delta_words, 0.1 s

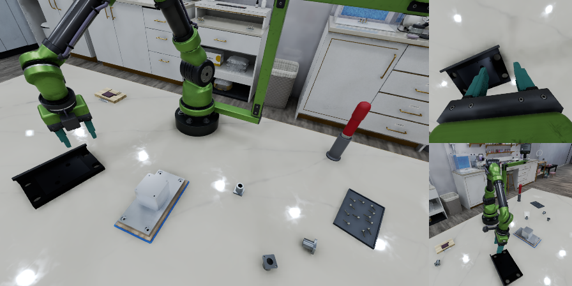R -358 406 453, -10 98 18, 79 -3 61, 56. Camera 500, 4 67 74, 100 -6 0

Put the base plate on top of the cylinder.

R left 11 up 2 tipnear 2 cw 8 tipright 3 open 1
